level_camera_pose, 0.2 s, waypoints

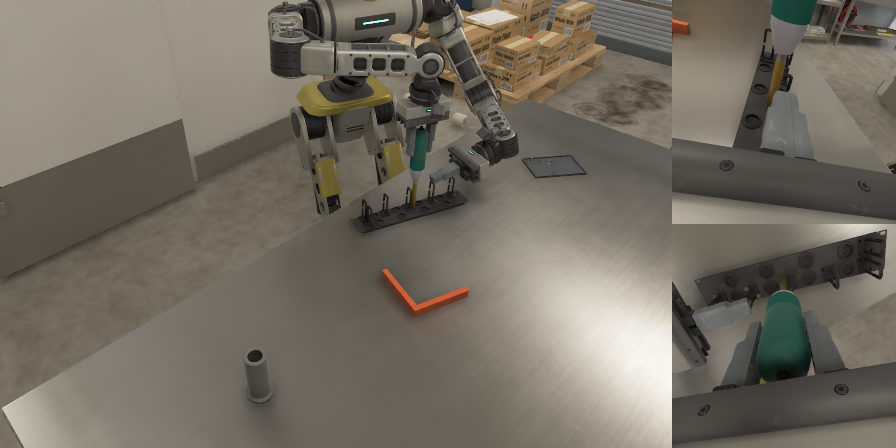R 192 651 1106, 0 100 -1, -92 -1 -40, 36. L 246 754 1138, -89 22 -40, -41 1 91, 0. Base. Camera 1590, 0 62 78, 100 0 0
R548663527500600499408499460036 L561689535411522460459501591000 B500500500

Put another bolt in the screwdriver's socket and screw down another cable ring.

R548665527499600499408499460026 L562691535411524461459500591000
